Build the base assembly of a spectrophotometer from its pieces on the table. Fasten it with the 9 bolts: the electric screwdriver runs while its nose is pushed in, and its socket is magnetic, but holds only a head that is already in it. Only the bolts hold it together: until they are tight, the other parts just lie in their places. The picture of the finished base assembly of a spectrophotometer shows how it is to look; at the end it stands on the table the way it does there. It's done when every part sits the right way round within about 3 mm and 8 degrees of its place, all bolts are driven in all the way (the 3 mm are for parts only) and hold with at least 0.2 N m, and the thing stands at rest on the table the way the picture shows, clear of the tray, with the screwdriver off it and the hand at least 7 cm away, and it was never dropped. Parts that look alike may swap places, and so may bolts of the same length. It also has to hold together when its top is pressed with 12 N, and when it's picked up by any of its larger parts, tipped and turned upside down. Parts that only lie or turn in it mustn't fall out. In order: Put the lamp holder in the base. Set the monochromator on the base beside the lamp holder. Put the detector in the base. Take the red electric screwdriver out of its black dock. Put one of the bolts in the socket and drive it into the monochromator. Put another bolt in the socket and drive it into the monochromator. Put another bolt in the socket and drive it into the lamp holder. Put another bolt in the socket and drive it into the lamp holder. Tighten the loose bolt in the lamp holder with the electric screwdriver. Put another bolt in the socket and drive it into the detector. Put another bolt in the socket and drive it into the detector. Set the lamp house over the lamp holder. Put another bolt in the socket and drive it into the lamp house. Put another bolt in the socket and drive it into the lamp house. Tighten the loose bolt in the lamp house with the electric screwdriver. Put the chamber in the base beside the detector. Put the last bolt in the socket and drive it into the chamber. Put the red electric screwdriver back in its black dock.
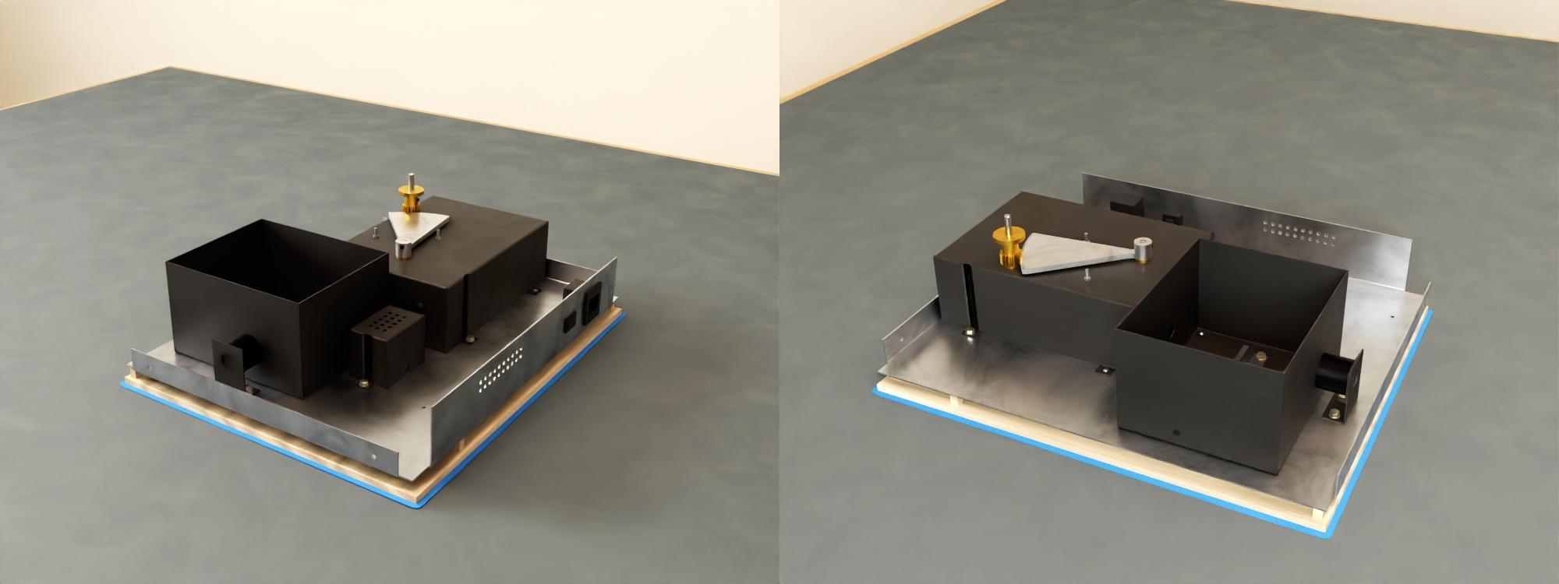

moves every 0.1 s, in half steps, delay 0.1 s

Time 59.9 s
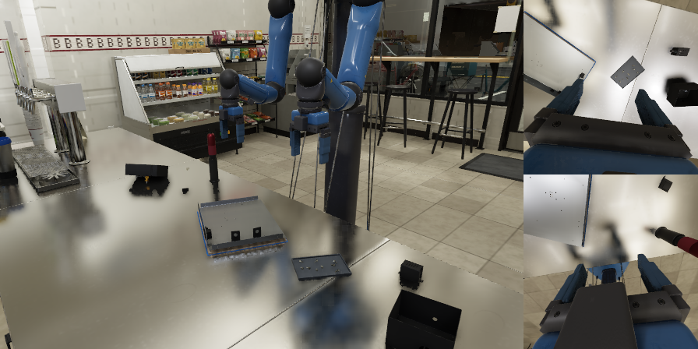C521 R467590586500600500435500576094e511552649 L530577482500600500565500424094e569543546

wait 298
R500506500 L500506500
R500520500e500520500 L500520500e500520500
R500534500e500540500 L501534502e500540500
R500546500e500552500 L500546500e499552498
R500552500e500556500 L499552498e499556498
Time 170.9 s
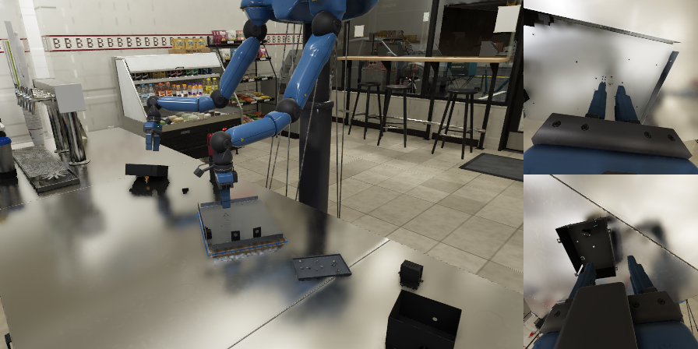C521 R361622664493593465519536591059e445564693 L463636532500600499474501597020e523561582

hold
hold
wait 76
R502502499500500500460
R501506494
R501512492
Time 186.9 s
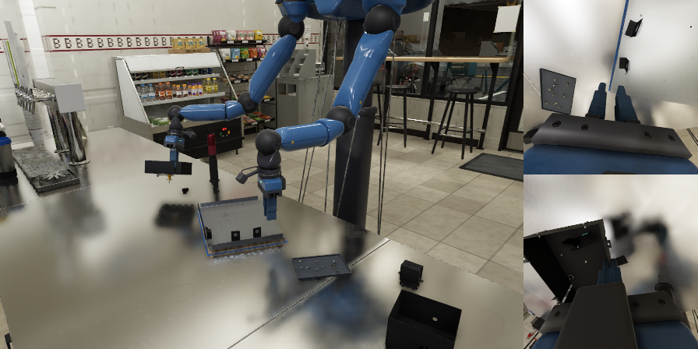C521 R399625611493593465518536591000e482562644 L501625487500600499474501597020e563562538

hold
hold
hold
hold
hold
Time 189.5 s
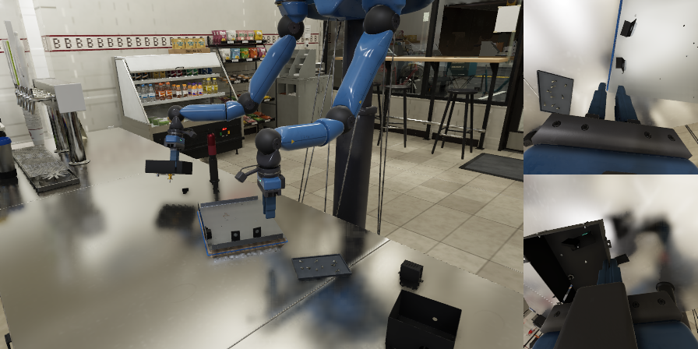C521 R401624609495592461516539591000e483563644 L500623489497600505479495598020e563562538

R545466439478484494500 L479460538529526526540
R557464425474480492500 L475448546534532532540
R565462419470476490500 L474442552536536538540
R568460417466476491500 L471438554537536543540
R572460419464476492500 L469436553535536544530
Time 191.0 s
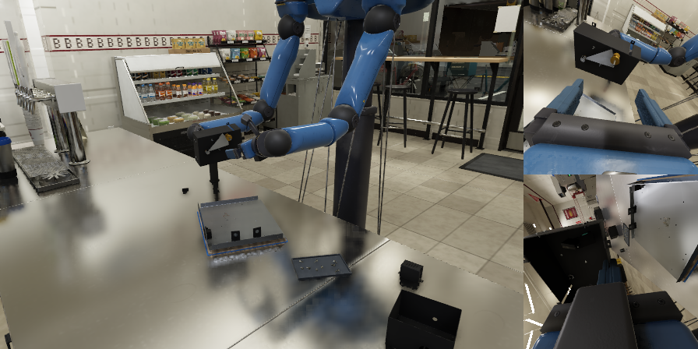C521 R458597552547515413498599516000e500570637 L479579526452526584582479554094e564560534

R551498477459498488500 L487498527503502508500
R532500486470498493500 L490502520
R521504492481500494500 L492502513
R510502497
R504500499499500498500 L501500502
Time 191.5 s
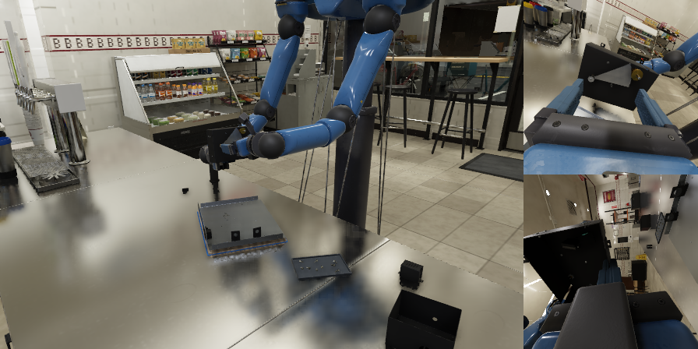C521 R470597546549481415506598481000e500569633 L475578533453520586585484551094e563561536

R501498502
L501498502
hold
hold
hold
hold
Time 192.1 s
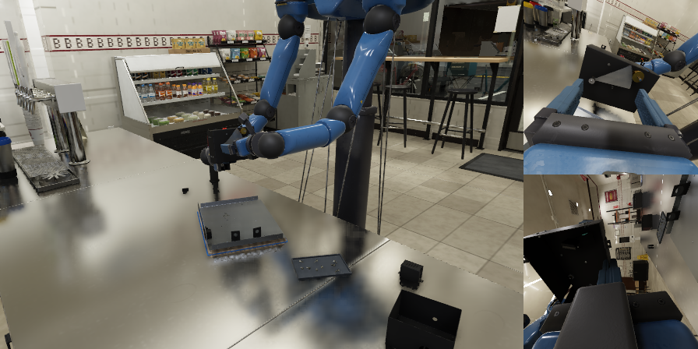C521 R470597546549480415507598481000e501569633 L475578533452520586585484551094e563561536

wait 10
L498500504
L496500508500498500500
L495502514
L493502518
L490502520501498502500
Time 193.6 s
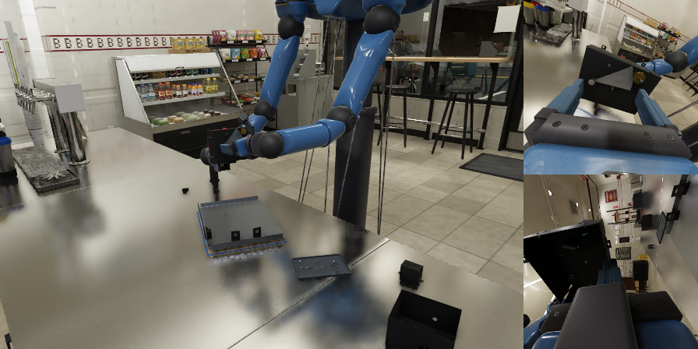C521 R470597546549480415507598481000e501569633 L474579535452520585584484552094e563562538

L490502520
L492502519
L492502516
L491504514
L492502513
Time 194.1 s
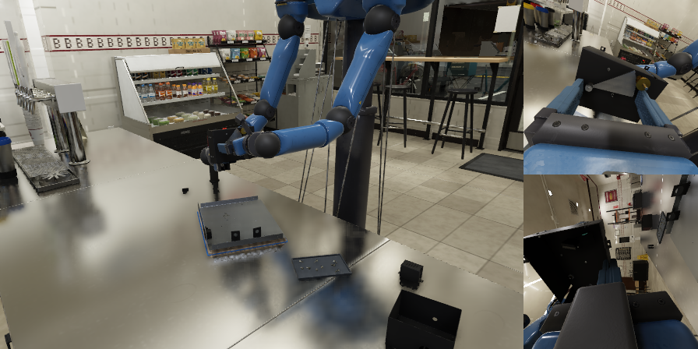C521 R470597546549480415507598481000e501569633 L471580540451519585584484552094e563563540

L494500509498500501500
L498500507
hold
hold
L500500503500500500460
L500500503500500500460
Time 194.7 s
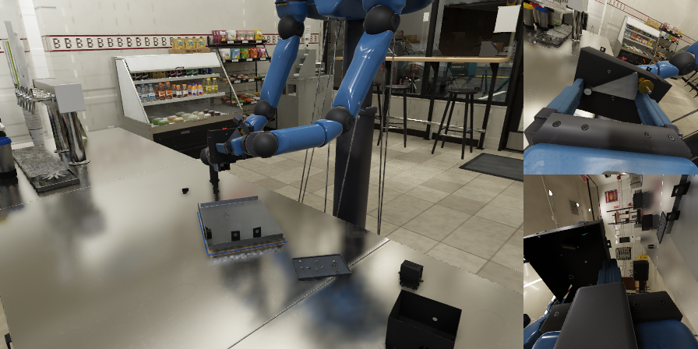C521 R470597546549480415507598481000e500569633 L470580542451520585584485552094e562563541

L500500503500500500460
L500500503500500500460
L500500503500500500490
L501500502500500500490
L501500502500498500490
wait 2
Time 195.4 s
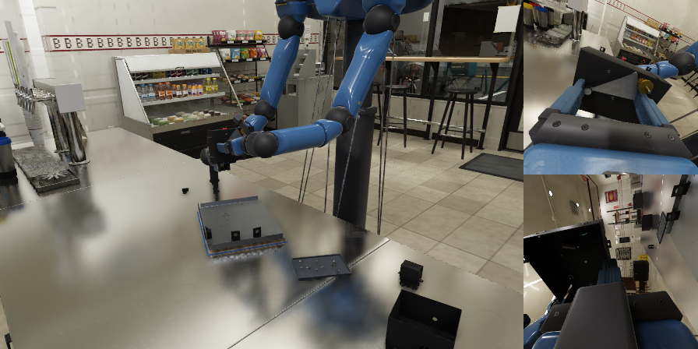C521 R470597546549480415507598481000e500569633 L470580542451519585584484552088e563563541

L498500501500500500500
hold
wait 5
R502498499500500500514
hold
hold
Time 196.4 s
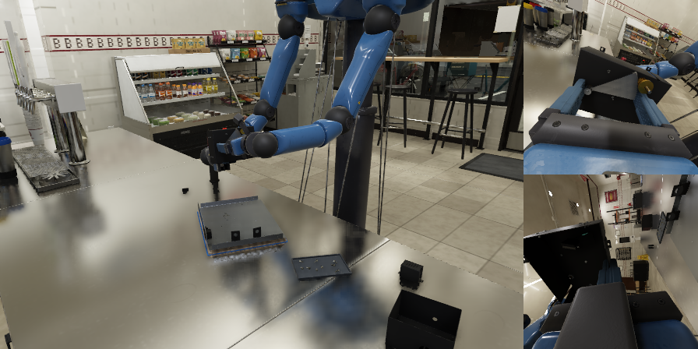C521 R470598546549480415507598481000e500569633 L470580542451519585584484552088e562562540

hold
hold
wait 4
R501500502
R501500504
R497500510
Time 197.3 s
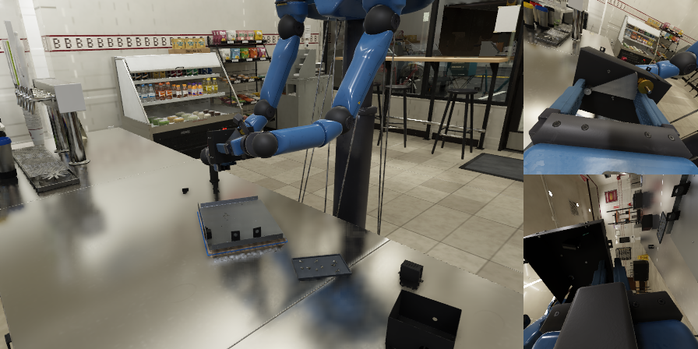C521 R470597546549480415507598481014e501569633 L470581542451520585584485552088e562563541

R494500512
R492502516
R490504520
R486504525
R485504526
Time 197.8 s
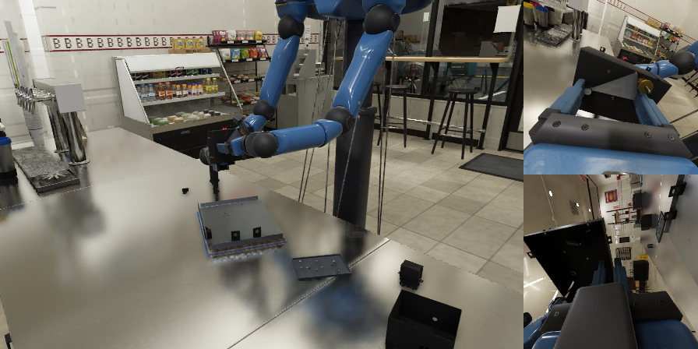C521 R468598550549480415507598481014e499569634 L470581542451520585584485552088e562563541

R488504524
R488504521
R492504516
R496502511
hold
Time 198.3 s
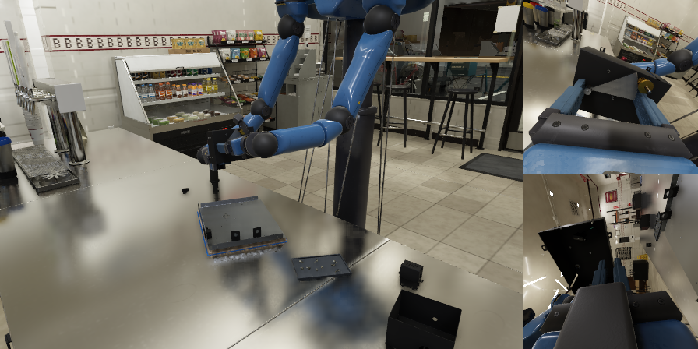C521 R464600556549480415507598481014e497568636 L470581542451520585584485552088e562563541

hold
R500498500
hold
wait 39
L503498498
L505498494497500502500
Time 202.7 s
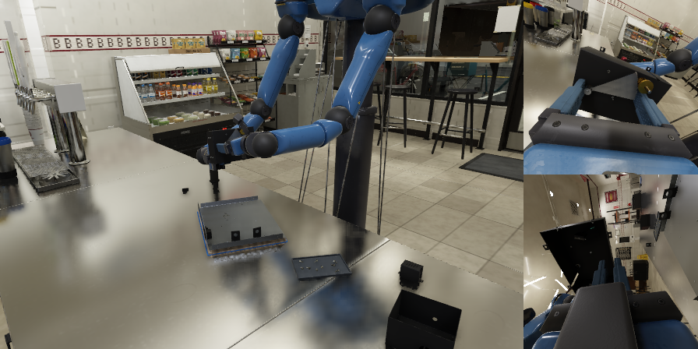C521 R464600556549480415507598481014e497568636 L470581542451520585584485552088e562563541

L508502487491504504500
L510508483483506508500
L511514477473510510500
L513522473462514513500
L513528473455520516500
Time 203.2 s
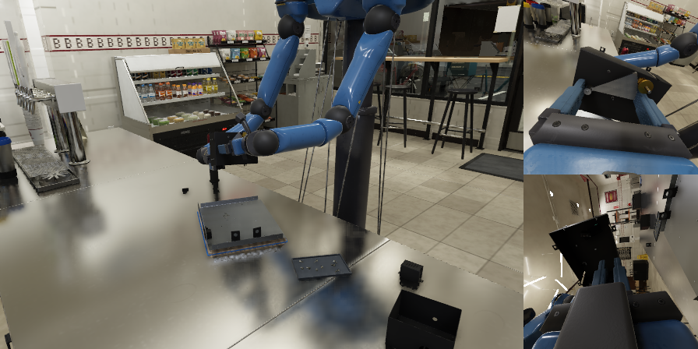C521 R464600556549480415507598481014e497568636 L472583538453529583587497550088e562561539

L510532473449524518500
L508534474446528518500
L510534473448530517500
L509532471449532515500
L510532470451536514500
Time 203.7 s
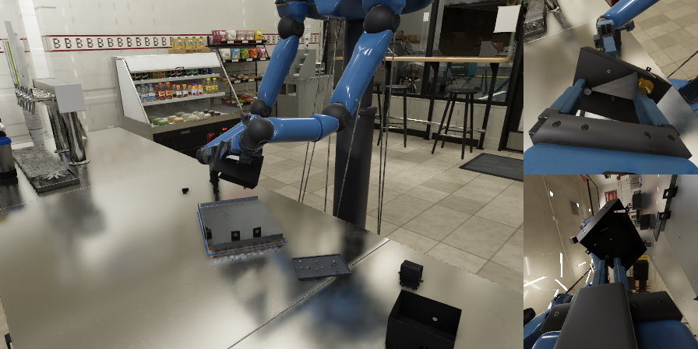C521 R464600556549480415507598481014e497568636 L475593530465561571593530520088e558559537

R500494500498500501500 L510530470452540513500
R498488497495500504500 L509530468453540510500
R491476492492500506500 L509530468453542507500
R486460488488500511500 L510530470455546506500
R481442484485500514500 L509530468457546502500
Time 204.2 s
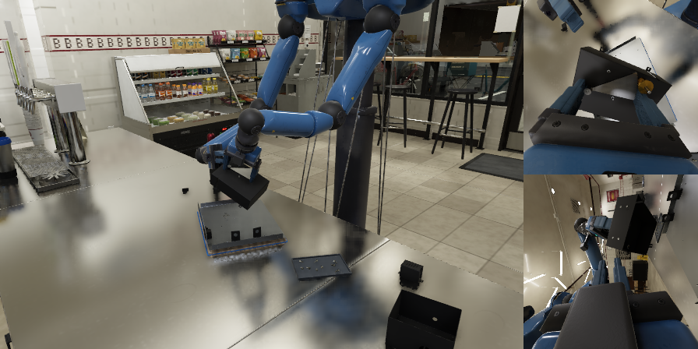C521 R462596555549478416504597477014e495568634 L477603520482588543585536462088e554557539

R477428479484500515500 L509528468460546500500
R476414481485500514500 L509528468460548497500
R477404482487500512500 L510530470462546496500
R483400488490500507500 L508528474469540495500
R488400491495502504500 L507530480475532493500
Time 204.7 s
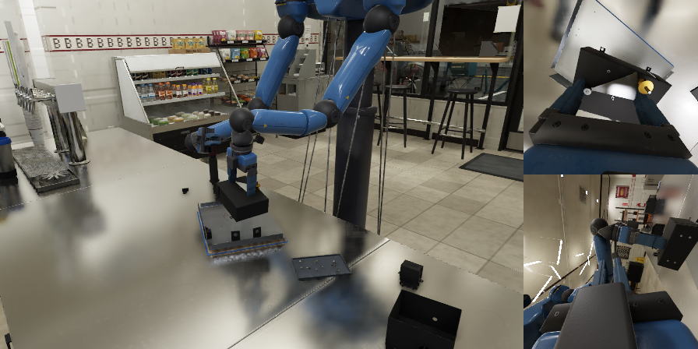C521 R456573550553474419491593464014e494566633 L480612511496599513558512420088e552557543

R497402500 L505528486482524496500
R509404508502500496500 L504522492489516498500
R519414516507500490500 L503516498493508498500
R527430523512500486500 L502510499
R529450526515498484500 L501504502
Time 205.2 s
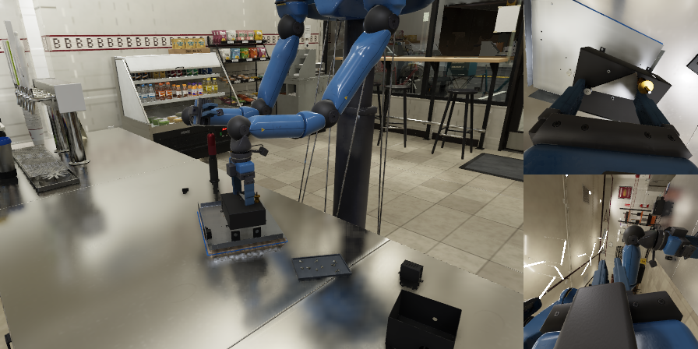C521 R458548551551475418494594467014e500570636 L480619508501600500544500410088e551557545

R529470526517498482500
R524486522515500486500
R516496515512500489500
R510500510507500492500
hold
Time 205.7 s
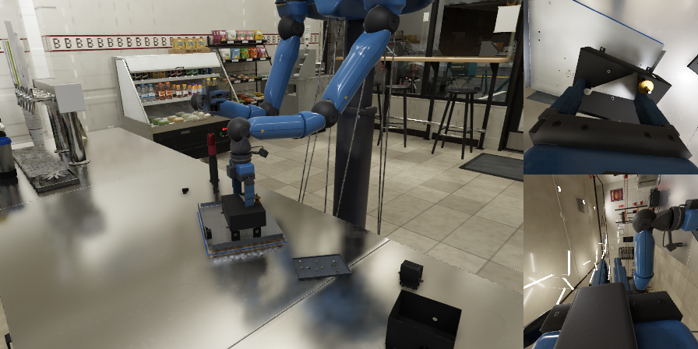C521 R464542556549480415507598481014e506572640 L481620508501600500544500410088e551557545

hold
hold
hold
hold
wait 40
L500500500
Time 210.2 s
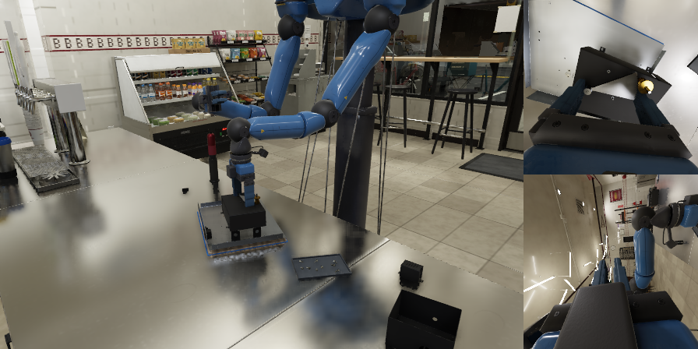C521 R464542557549480415507598481014e506572640 L481620508501600500544500410088e551557545

L497504500
L497508500
L497516500
L498522501500498500500
L498522501
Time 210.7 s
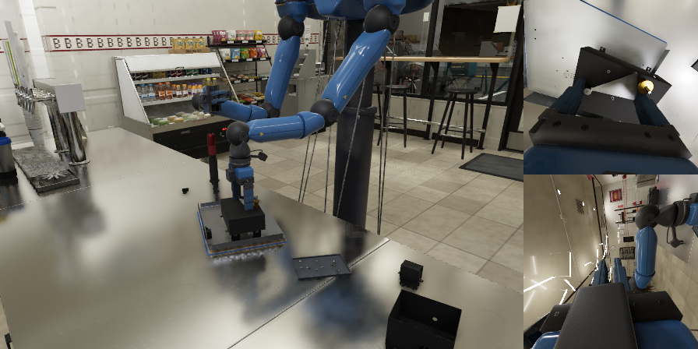C521 R464542557549480415507598481014e506572640 L480624508501600500544500410088e550557544

L500522500
L500520500
L500516500
L500510500
L501504502
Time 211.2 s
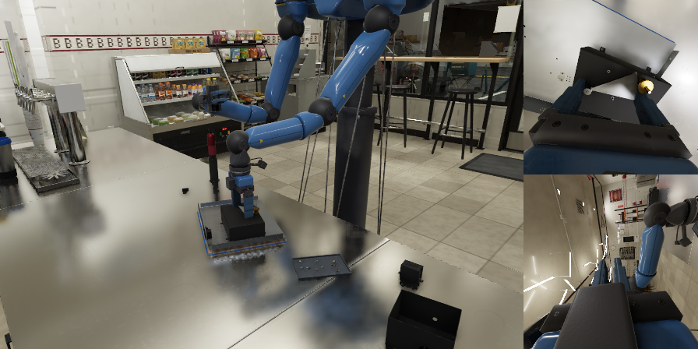C521 R464542557549480415507598481014e506572640 L480630508501600500545500410088e549555544

L501500502
hold
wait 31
L502498499
L502500499
L502502499
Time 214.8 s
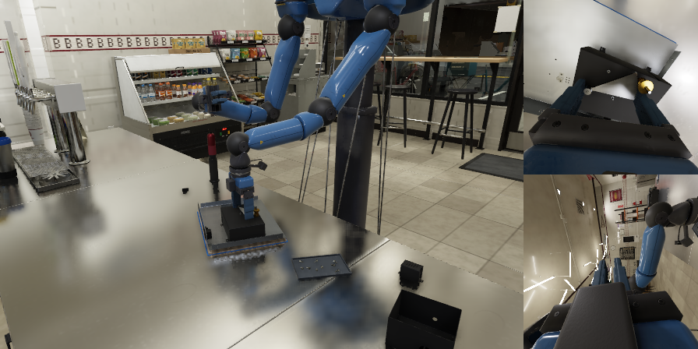C521 R464542557549480415507598481014e506572640 L480631508501600500545500410088e549555543

L502504499
L500504500
hold
L503500500
hold
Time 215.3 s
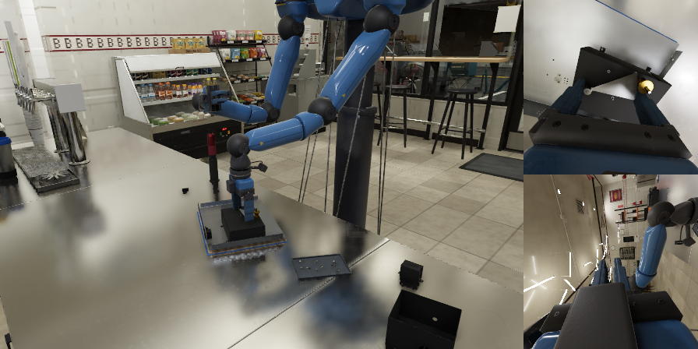C521 R464542557549480415507598481014e506572640 L480632508501600500544500410088e549555543

L501500502500500500500
hold
hold
L500500503
hold
hold
L500500500
hold
L501500502
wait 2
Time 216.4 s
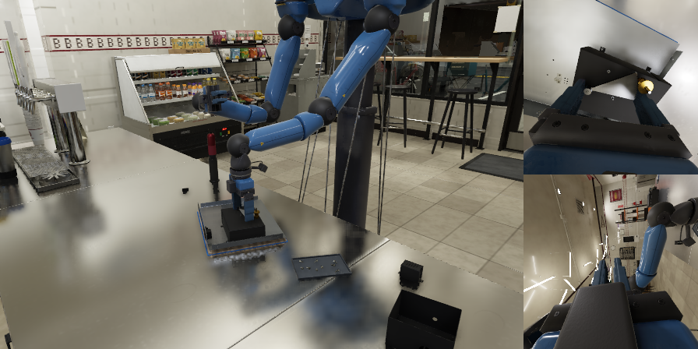C521 R464542557549480415507598481014e506572640 L480632508501600500544500410088e549555543

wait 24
L501500502500500500514
L501498502
hold
hold
hold
hold
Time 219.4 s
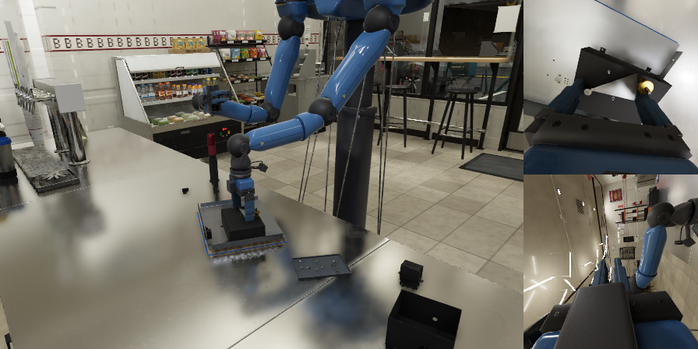C521 R464542557549480415507598481014e506572640 L480632508501600500544500410094e549555544

hold
L499496498
L500494500
L500488500
L503482500
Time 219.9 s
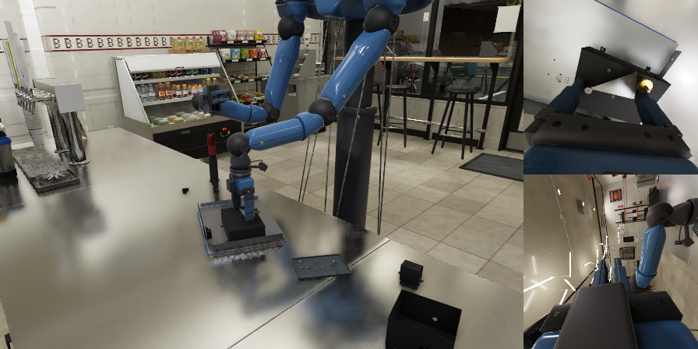C521 R464542557549480415507598481014e506572640 L480631508501600500544500410094e549556544

L500476500
L500472500
L500472500
L500476500
L500482500
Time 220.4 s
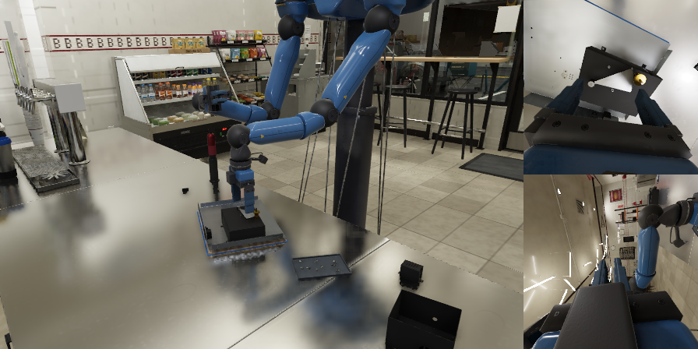C521 R464542557549480415507598481014e506572640 L480625508500600500544500410094e550557544

L500490500
hold
L500498500
hold
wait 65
R498504501504500499500 L501498502
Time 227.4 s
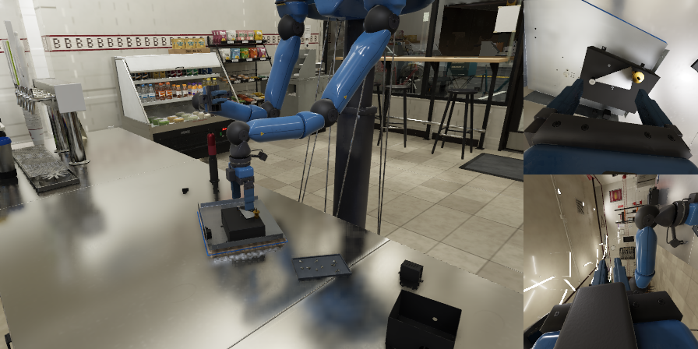C521 R464542557549480415507598481014e506572640 L480623508501600500544500410094e550557544

R494512505509502496540 L501494502
R484524509518504491540 L500490500
R478536514527506490540 L500486500
R470550520538508487540 L500482500
R465562526547510483529 L501480502
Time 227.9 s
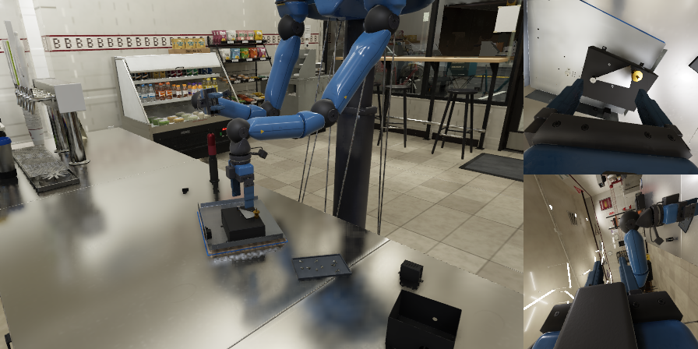C521 R460549559545492411514599498038e506572641 L480620508500600500544500410094e551557544

R459570528552514479500 L500482500
R455574531556518478500 L500486500
R457576532556520478500 L500492500
R456576535553522478500 L502496499
R456574535553524478500
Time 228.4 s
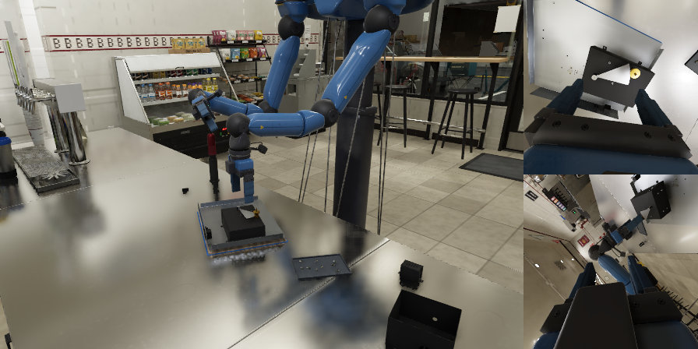C521 R447571569531534411540580544060e503572643 L480616508500600500544500410094e551557544

R455574536554526479500
R453576537554528482500
R453574537552530483500
R454572539551532485500
R455572541552534486500
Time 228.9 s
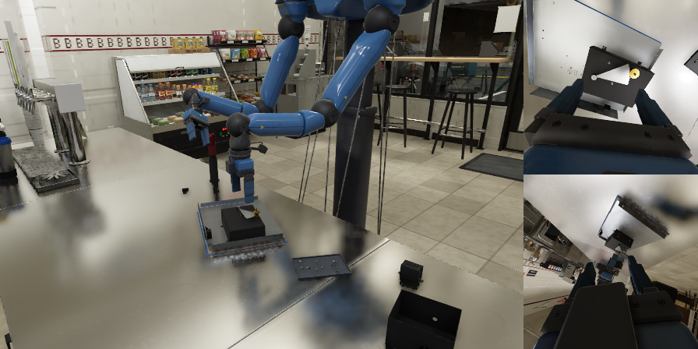C521 R434592579519570431567543561060e498570642 L480616508501600500544500410094e551557544

R455574541552536489500
R454574542550538490500
R454574542550538493500
R454572542548538497500
R455570541546538501500
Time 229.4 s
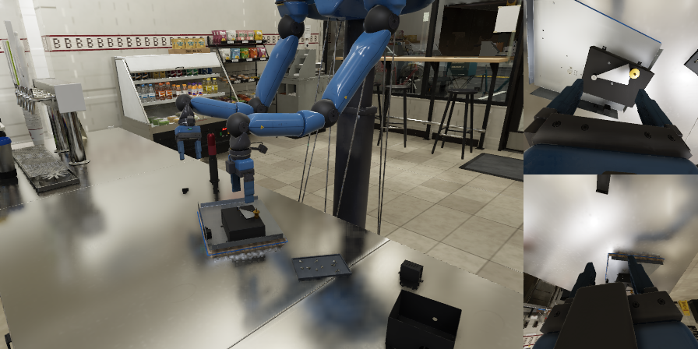C521 R423611589509592462588511547060e493567639 L480616508501600500544500410094e551557544

R457568539544538502500
R465562533538532504500
R472558526531526505500
R479548518521518504500
R487538512512510503500
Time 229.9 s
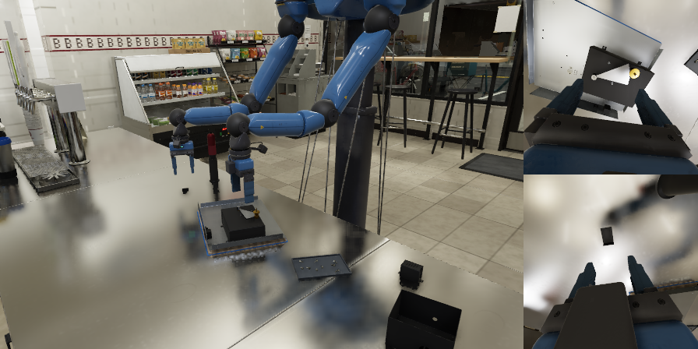C521 R412629599501600495598500520060e486563633 L480616508501600500544500410094e551557544

R495526506506504501500
R498514501
R502508499
hold
hold
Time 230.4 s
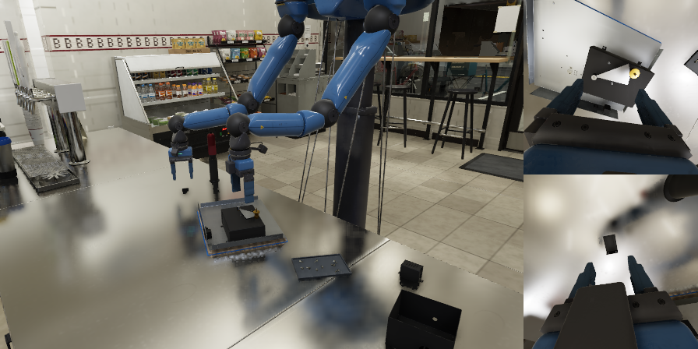C521 R411634600500600499599500517060e483561631 L480616508501600500544500410094e551557544

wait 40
R500502500500500500482
R500508500
R501516502
R503530500
R504540499
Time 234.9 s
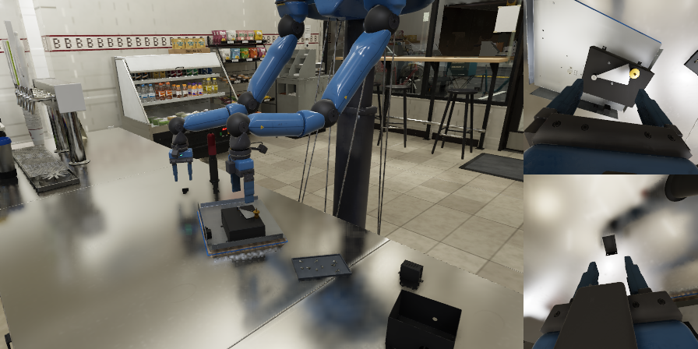C521 R411636600500600499599500517042e483560631 L480616508501600500544500410094e551557544

R503540498
R502536499
R502528499
R502520499
R502514499
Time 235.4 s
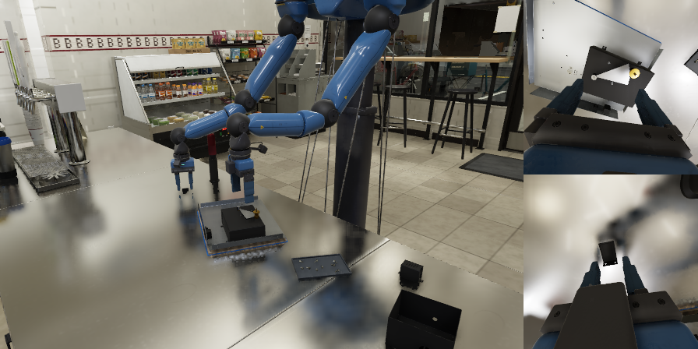C521 R412647600500600499599500517042e479557629 L480616508501600500544500410094e551557544

R503508500
hold
R500500500
R500500500501500502460
R500500500501500502460
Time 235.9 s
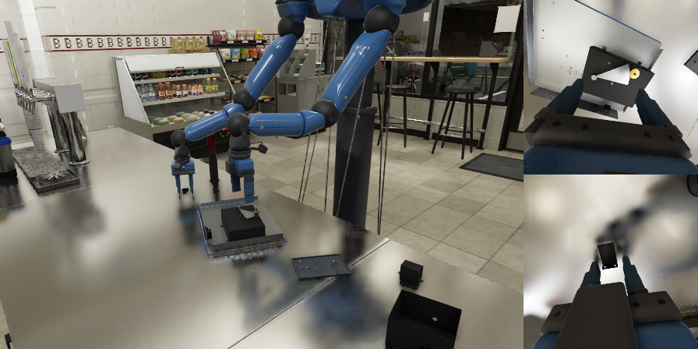C521 R412649600499600499599501517042e479557629 L480616508501600500544500410094e551557544

R501500502500500500460
R501498502500500500462
hold
R500500500
hold
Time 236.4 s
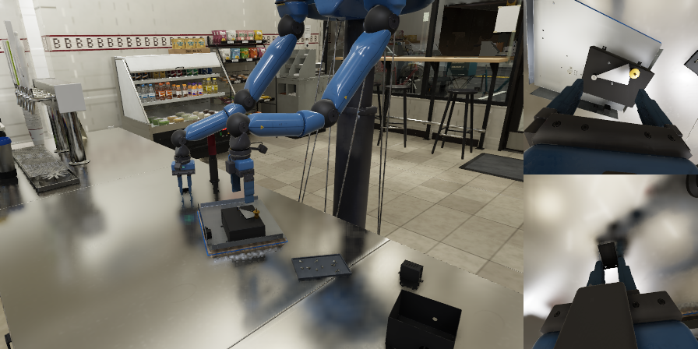C521 R412649600499600500599501517026e479557629 L480616508501600500544500410094e551557544

hold
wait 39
R500498500 L500498503500500500460
R500490500 L496494511504500502460
R502480499 L489490523508500504460
R504472499503496500500 L483482535510498507500
